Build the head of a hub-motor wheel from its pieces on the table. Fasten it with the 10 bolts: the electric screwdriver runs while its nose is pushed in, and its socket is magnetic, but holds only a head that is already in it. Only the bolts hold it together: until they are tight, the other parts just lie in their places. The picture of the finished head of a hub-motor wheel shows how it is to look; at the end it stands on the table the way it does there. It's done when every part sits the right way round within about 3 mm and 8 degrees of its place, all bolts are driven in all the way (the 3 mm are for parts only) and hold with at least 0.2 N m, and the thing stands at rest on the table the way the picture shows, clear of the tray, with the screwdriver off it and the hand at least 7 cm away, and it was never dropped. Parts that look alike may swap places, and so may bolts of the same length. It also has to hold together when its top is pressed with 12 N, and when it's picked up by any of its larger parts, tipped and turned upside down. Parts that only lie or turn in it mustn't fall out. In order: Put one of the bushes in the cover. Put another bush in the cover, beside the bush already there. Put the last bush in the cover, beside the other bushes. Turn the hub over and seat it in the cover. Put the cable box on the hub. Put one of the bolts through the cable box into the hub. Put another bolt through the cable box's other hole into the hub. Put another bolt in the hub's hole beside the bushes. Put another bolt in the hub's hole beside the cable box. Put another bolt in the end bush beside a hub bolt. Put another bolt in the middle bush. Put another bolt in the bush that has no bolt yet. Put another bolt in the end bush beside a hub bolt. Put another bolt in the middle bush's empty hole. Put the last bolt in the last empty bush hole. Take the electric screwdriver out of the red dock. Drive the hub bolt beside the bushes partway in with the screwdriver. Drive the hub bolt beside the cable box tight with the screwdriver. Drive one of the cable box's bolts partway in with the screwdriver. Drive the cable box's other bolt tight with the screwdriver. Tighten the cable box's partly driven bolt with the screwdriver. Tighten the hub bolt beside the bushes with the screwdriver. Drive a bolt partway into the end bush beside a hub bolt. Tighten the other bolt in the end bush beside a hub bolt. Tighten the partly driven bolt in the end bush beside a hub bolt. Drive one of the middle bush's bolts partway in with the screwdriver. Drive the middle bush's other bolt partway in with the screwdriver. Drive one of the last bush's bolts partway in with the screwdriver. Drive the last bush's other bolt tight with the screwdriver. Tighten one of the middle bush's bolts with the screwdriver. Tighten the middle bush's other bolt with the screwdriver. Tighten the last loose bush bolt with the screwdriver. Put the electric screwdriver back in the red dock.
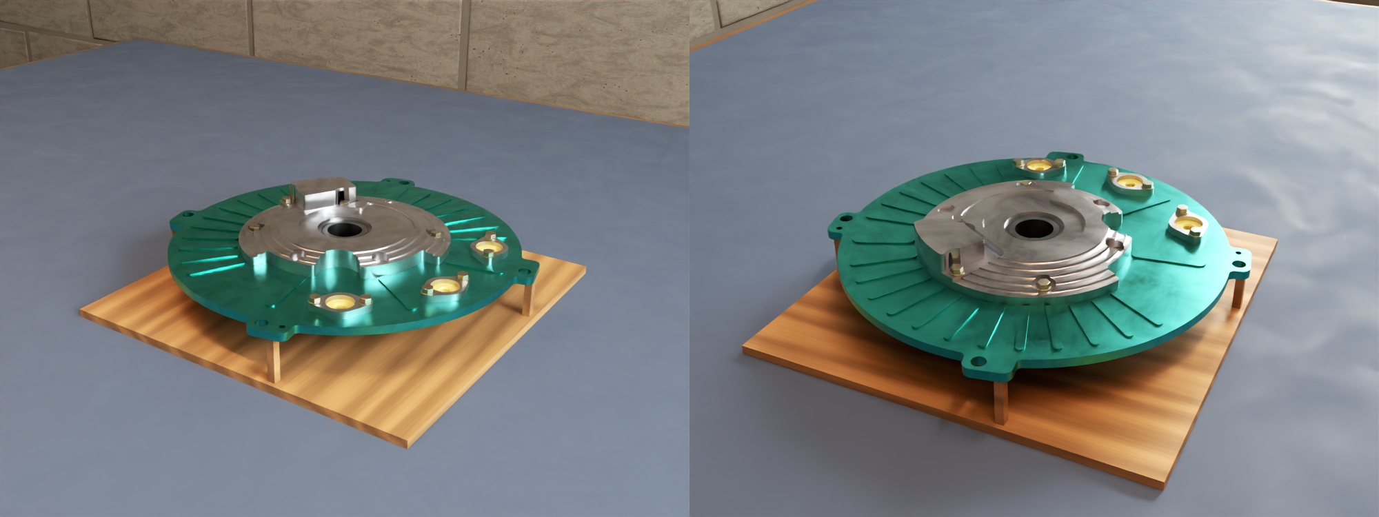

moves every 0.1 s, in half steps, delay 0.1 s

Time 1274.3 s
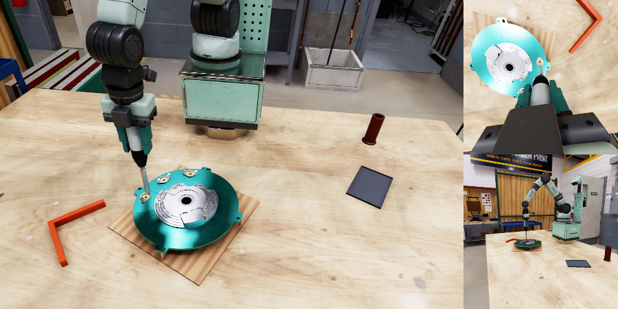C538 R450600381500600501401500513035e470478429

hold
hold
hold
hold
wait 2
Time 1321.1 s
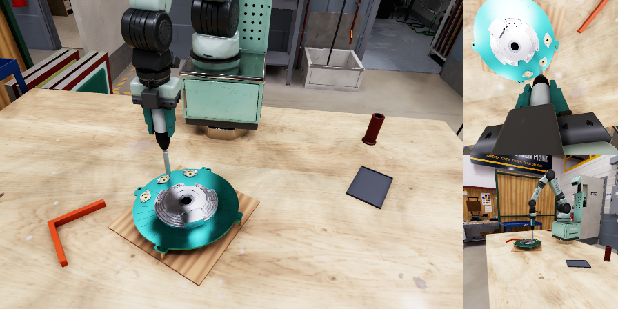C538 R461597395500600501401500513035e476471438

R500504502
R500506502
R502508500
R502506500
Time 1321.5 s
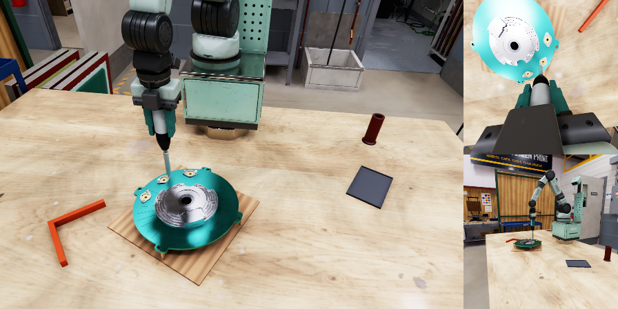C538 R462598396501600501401501513035e476471438

R500502502
R498504504
hold
R496504502
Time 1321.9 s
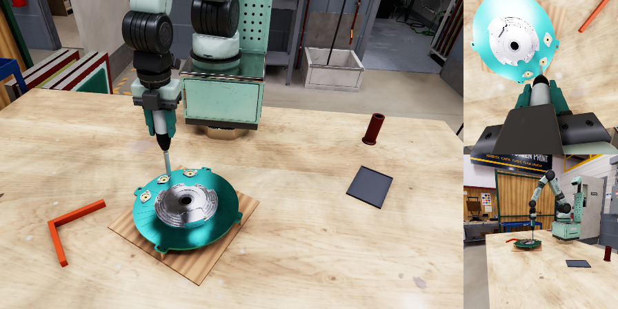C538 R462599396501600500401501513035e476471438

R496504500
hold
R498506498
R500506498
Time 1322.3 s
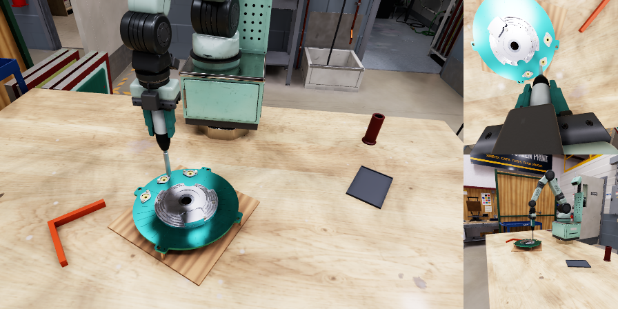C538 R461599396501600500401501513035e475471438

hold
R500504500
R500504502
R500506502
